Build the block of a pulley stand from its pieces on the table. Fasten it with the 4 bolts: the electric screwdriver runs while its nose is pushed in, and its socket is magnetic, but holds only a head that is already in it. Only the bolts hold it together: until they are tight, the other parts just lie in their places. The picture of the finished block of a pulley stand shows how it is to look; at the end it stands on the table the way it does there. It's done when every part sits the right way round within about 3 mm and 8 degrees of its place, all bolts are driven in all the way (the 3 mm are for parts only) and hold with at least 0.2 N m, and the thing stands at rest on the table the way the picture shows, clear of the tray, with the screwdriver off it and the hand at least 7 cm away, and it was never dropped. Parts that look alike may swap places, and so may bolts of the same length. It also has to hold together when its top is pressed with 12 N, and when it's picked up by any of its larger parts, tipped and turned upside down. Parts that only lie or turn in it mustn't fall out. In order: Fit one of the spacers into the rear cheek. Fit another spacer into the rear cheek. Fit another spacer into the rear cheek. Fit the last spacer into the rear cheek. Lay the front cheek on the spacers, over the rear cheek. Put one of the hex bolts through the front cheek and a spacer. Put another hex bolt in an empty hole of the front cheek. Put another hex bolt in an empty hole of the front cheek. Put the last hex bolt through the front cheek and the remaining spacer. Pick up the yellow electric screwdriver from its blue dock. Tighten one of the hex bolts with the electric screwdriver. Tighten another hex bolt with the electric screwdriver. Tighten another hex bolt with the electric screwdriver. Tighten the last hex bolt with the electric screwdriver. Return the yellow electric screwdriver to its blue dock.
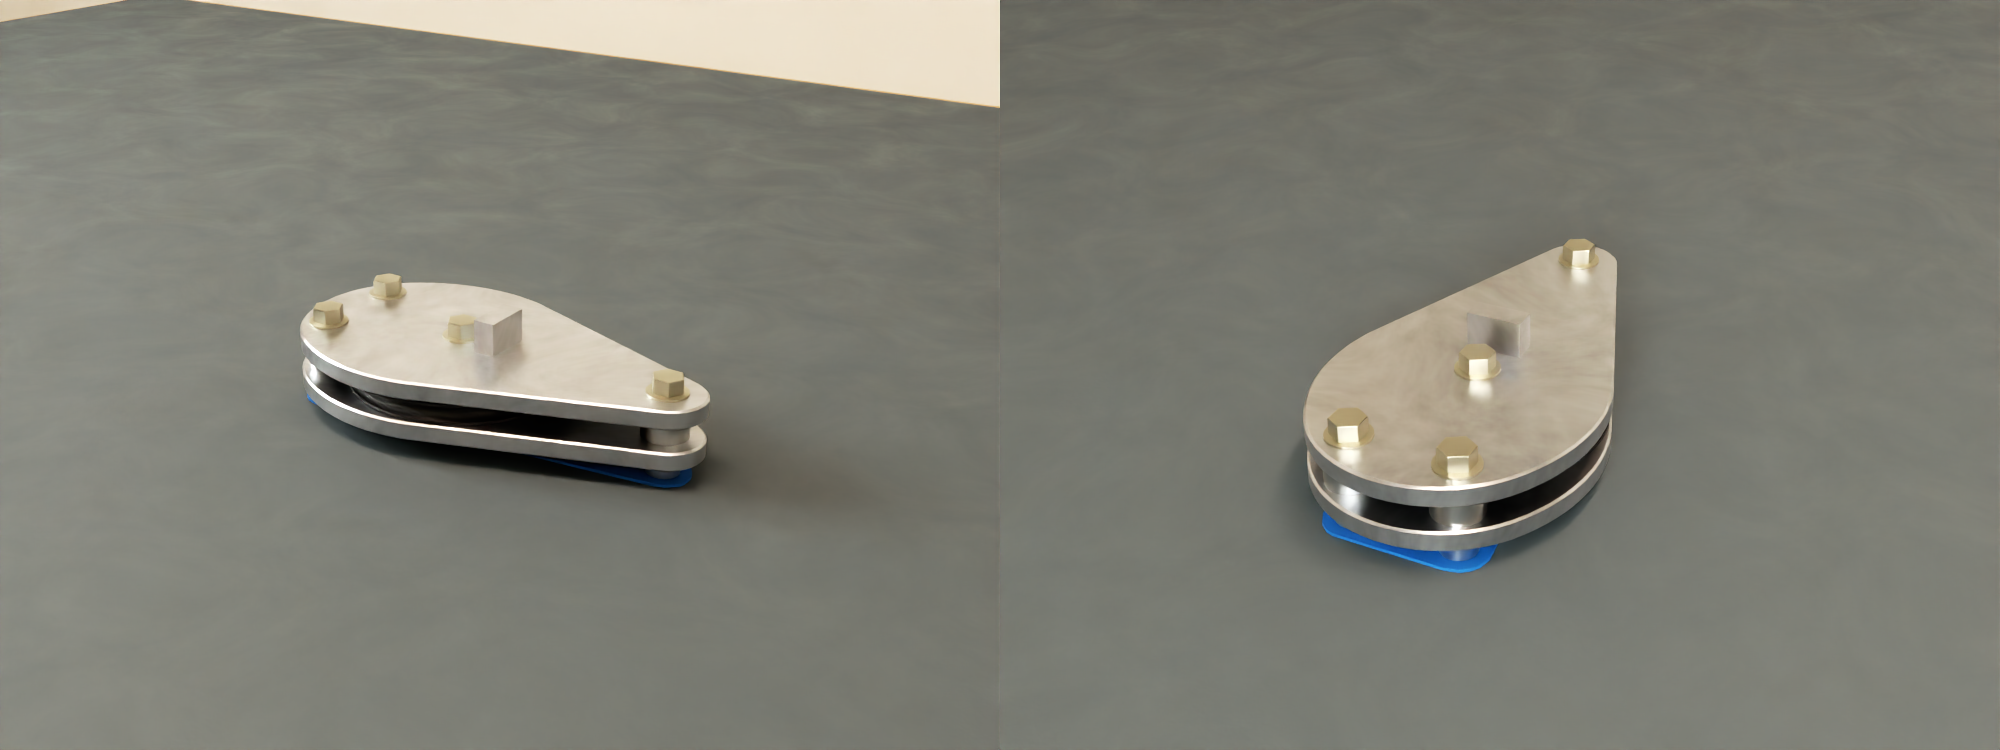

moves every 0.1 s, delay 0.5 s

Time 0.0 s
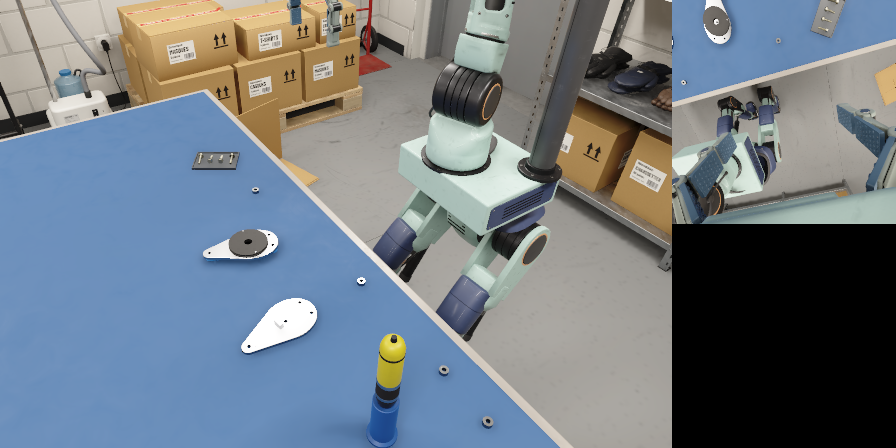C540 R489596524501600500447500585138e577527513

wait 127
R499501500
R497505499
R494511497500501500460
R490519496500505499460
R486526495501509499460
R481533492501512499460
R478537491501515499460
R477539490501516499460e450499433
R477540490501516499460
R477543492501517499463
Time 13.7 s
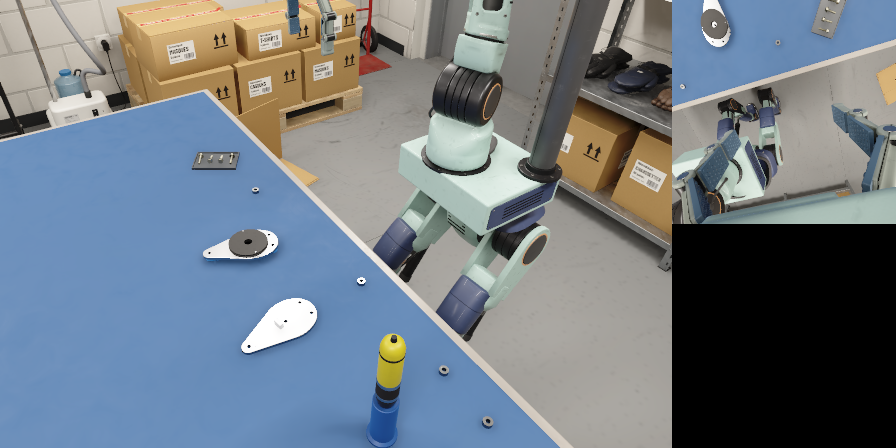C540 R487601523501600500450501587121e573526510

R477543492501518499500
R477544491500518499500
R476544491500518499500
R474544490500518499500
R473543489500518499500
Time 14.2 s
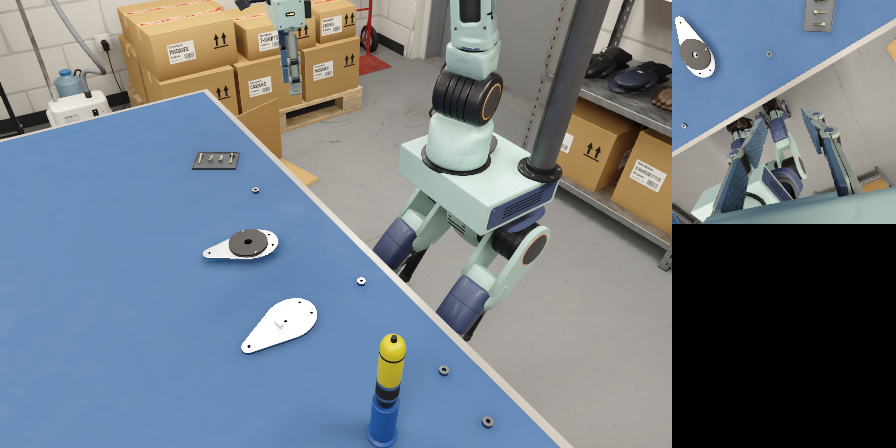C540 R476621518505600501475501597048e548525481

R475544489500518499500
R477543490499518499500e465532490
R481541492499516499500
R485538494499515500500
R491532495499512500500
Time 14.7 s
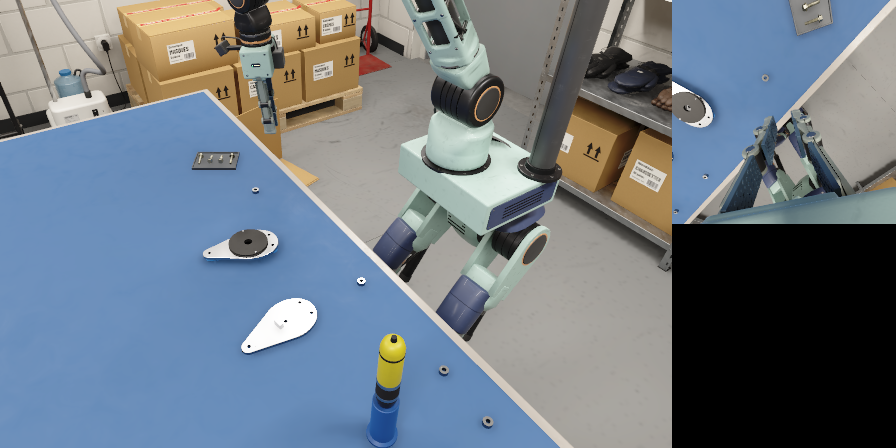C540 R463644514509600499508500600025e521538467

R496526496499509500500
R499520498500506500500
R500514500
R500508500
hold
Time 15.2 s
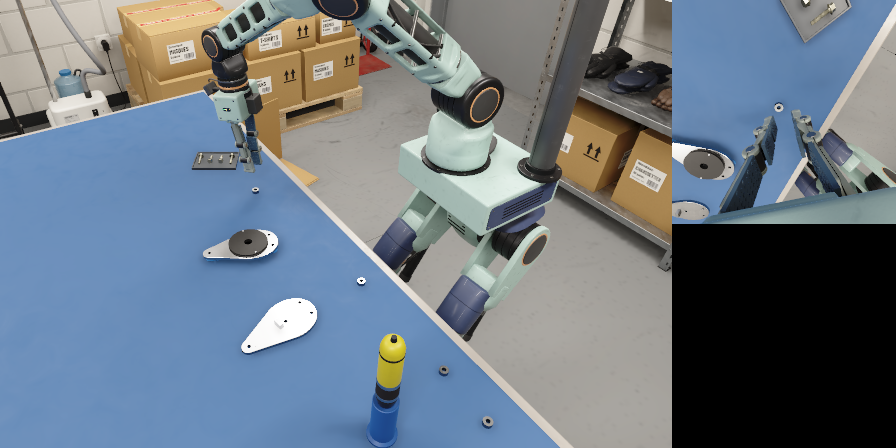C540 R452667510511599495539500592025e502555463

hold
hold
hold
hold
hold
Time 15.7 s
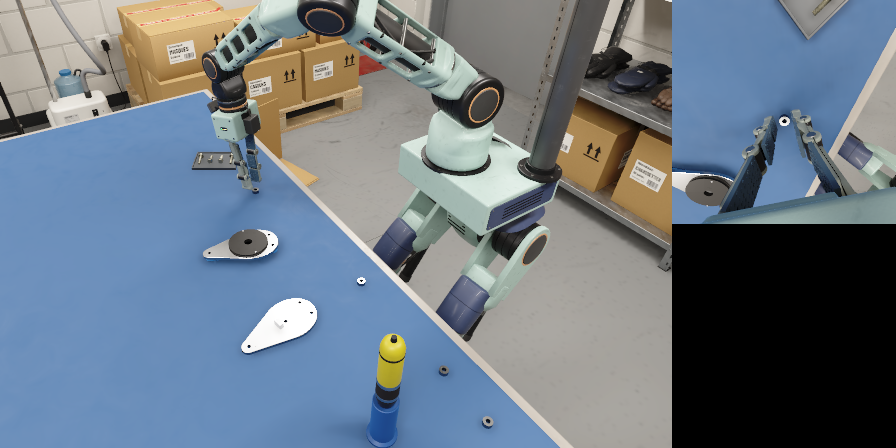C540 R450677509511599494547500588025e497560463

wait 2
R500501500
R501503500
R501505500
R501505500
R500505500
R500505500
R500504500
R500503500
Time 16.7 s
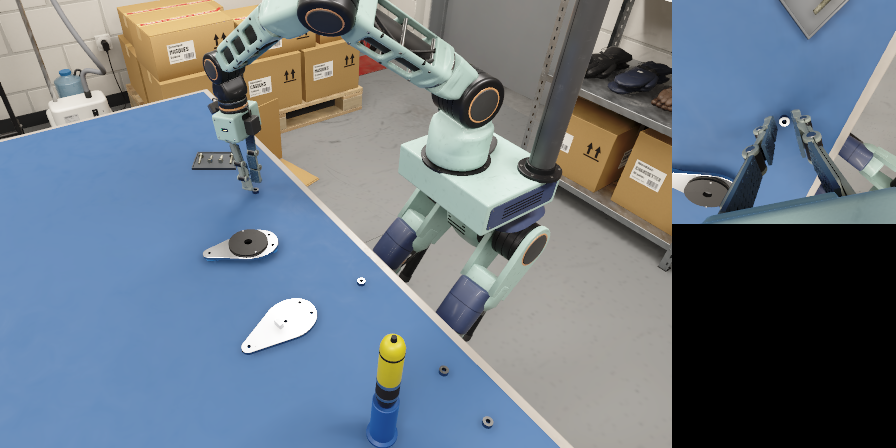C540 R451677509511599494547500588025e497560463

R500502499
R500502499
R500502500
R500502500
R500502500
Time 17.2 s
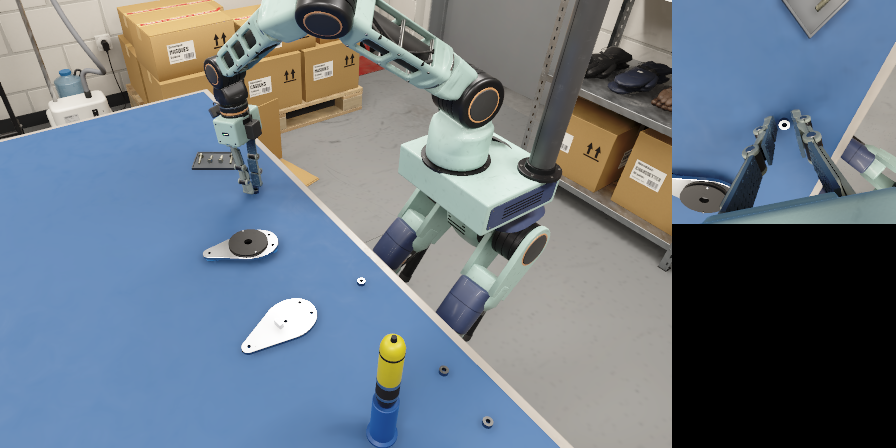C540 R451680509511599494547500588025e496561463

R500502500e499503497
R500500500
hold
hold
hold
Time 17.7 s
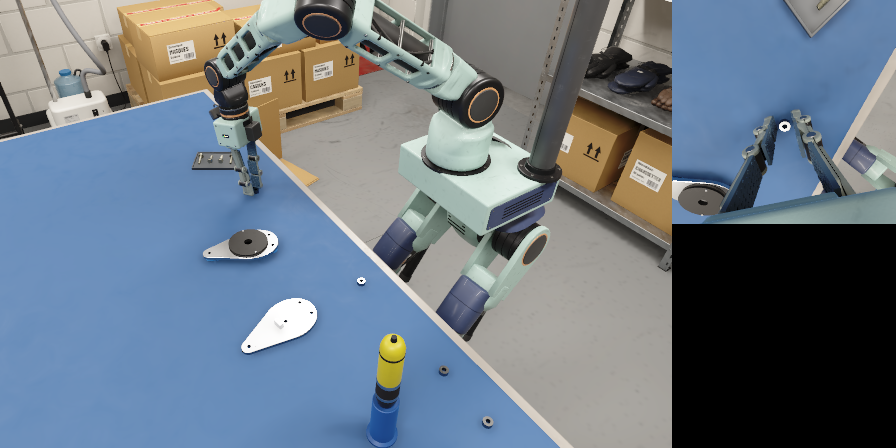C540 R451681508511599494547500588025e496562463

hold
hold
hold
hold
R501501500500500500486
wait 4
R500501500
hold
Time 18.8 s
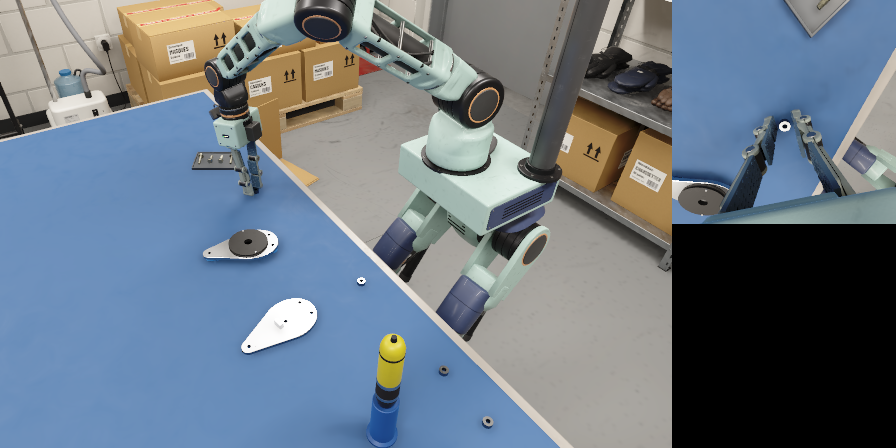C540 R451681508511599494547500588025e496562463

hold
hold
hold
hold
hold
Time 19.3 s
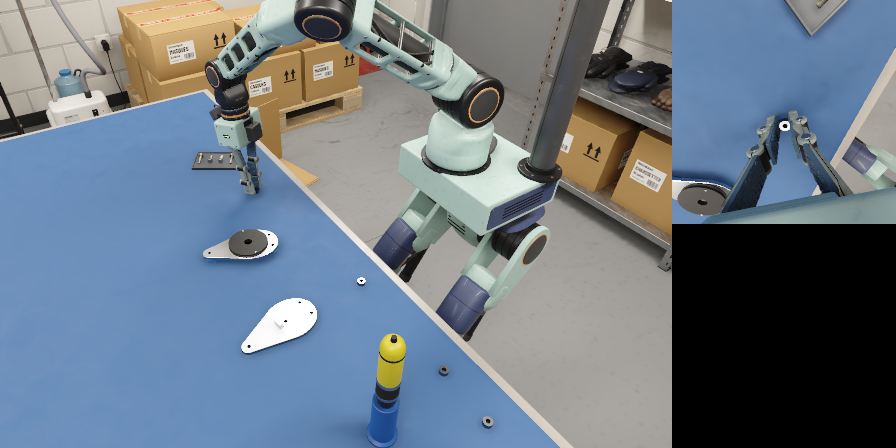C540 R451681508511599494547500588016e496562463

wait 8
R500496500
R500490500
R500480498500497502500
R500473495501492503500
R501472483502487504500
R502477469502484505500
R503486459502483506500
R504494456502483506500
R504498454501483506500
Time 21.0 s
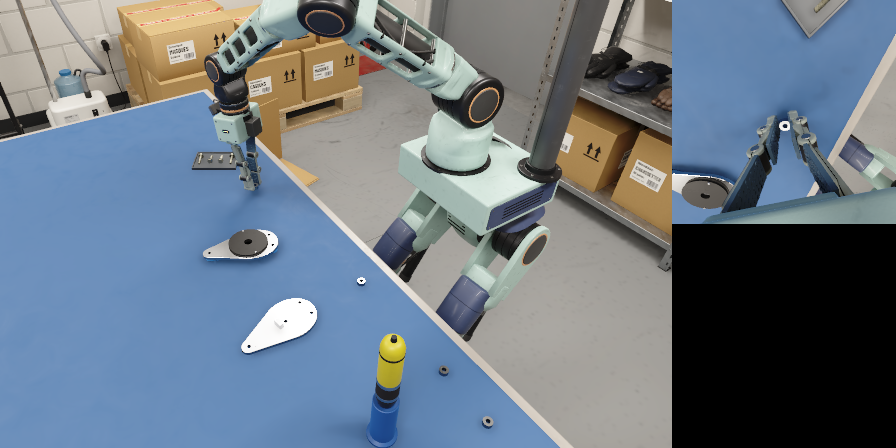C540 R451677508510599494545501589016e498559463

R504499453500483506500
R505499454500483506500
R506499452499483507500
R505499455499483507500e522491495
R504501459498484506500
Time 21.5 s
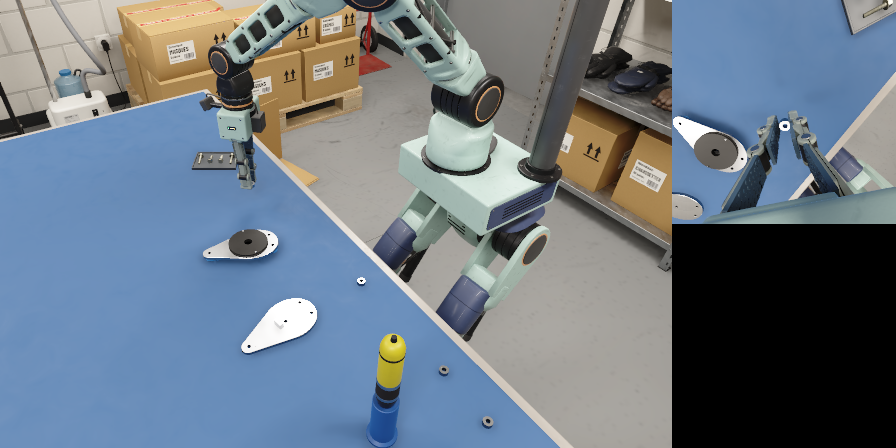C540 R452667492500600500518500598016e514547455

R503505466498487505500
R502510475498489504500
R501513484499493502500
R500514494
R500509499
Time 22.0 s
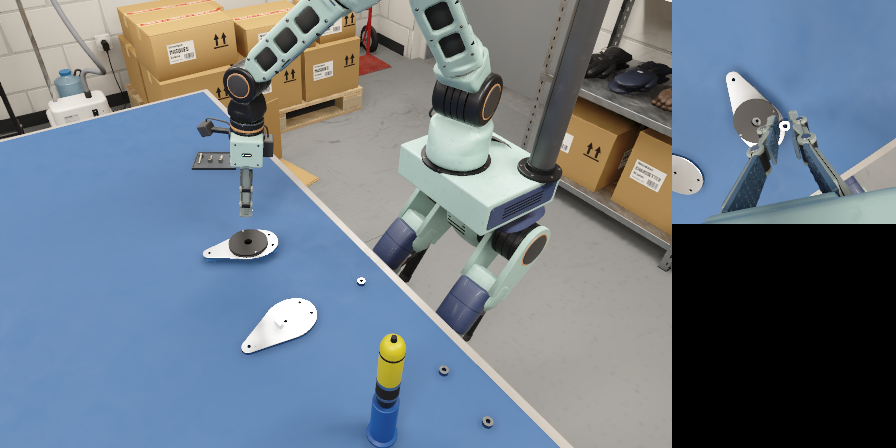C540 R454666467488599498486500599016e528541451

hold
hold
R500500500
hold
hold
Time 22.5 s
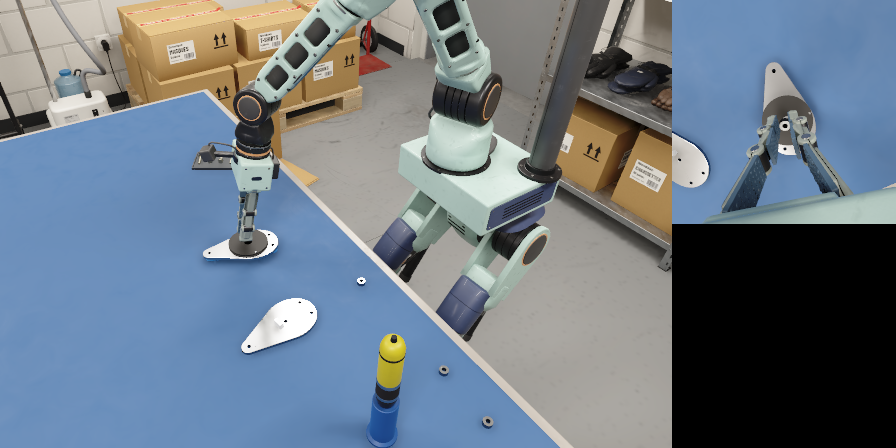C540 R454671455483598494470500595016e528541450

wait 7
R499502501
R499505501
R499506501
R499505501500500501500
R499504501
R500503501
R501502500
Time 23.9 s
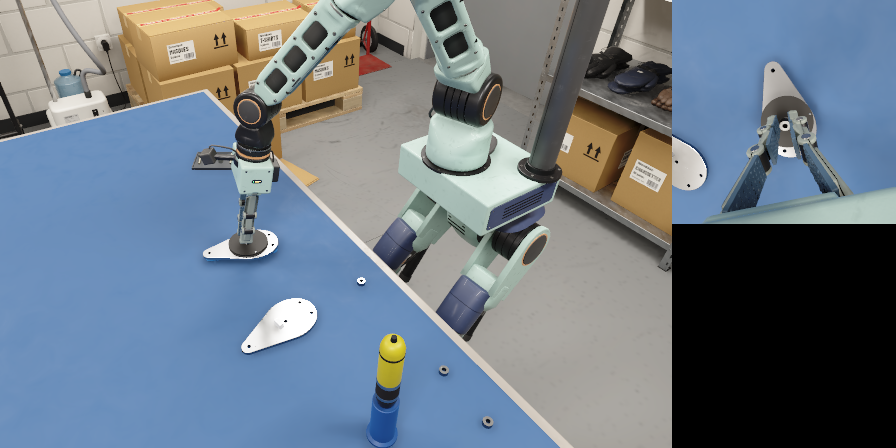C540 R454673455483598494470500595016e527542450

R501502500500500499500
R501503500501499497500
R501503500502499494500
R501504500503500493500
R501504500503500492500
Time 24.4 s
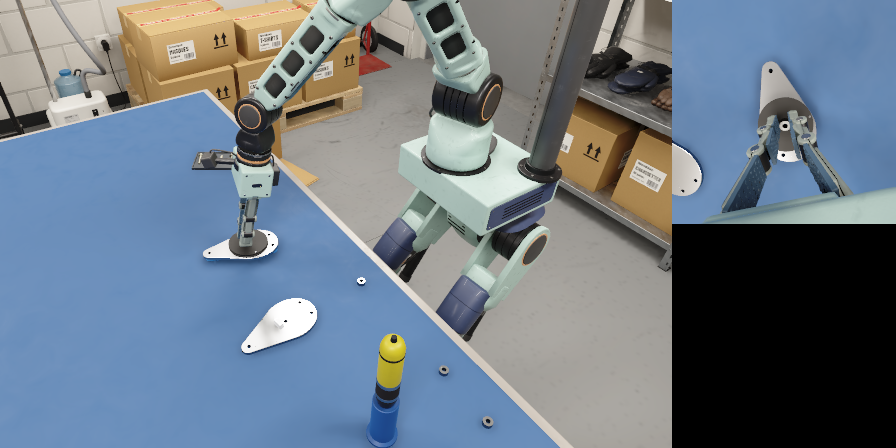C540 R454675455482598494470500595016e525542450

R500504499503500491500
R499504499503500492500
R498504499503500494500
R501500500499500502500
R501501500499500503500
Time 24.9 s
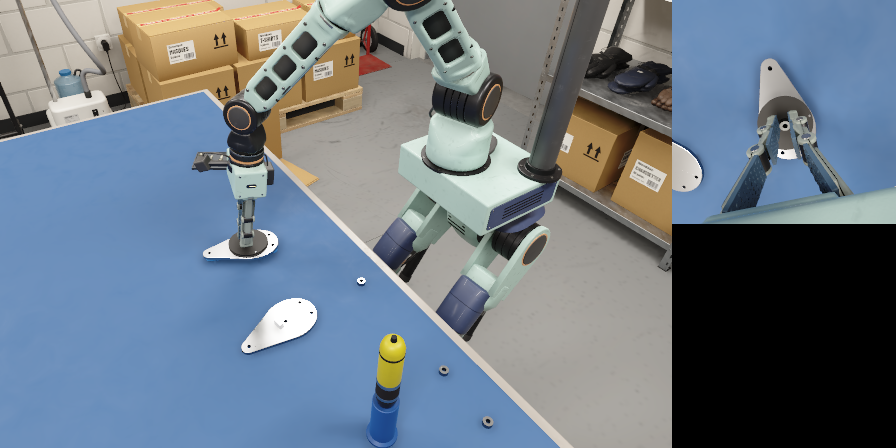C540 R454675455490599497470500595016e524545447

R501501500500500501500
hold
hold
hold
hold
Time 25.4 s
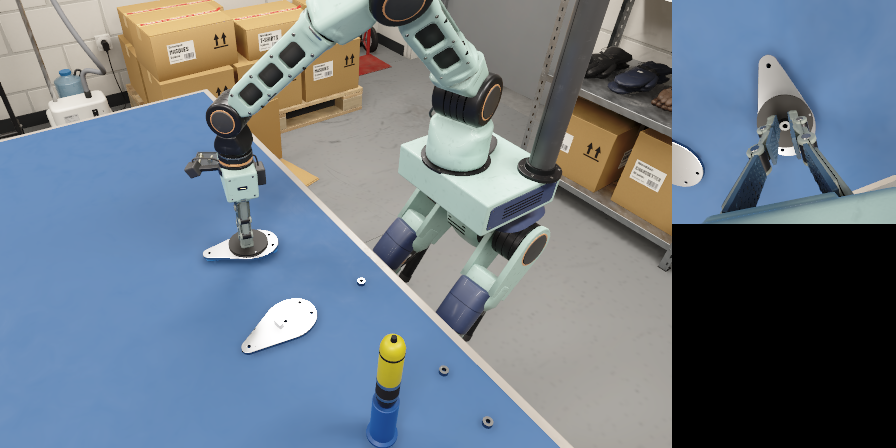C540 R454676455498600499470501595016e520549444

R500500500500500499500
R499498499501500497500
R495495498502500495500
R489496496502500493500
R486499496502500492500
R487501496502500493500
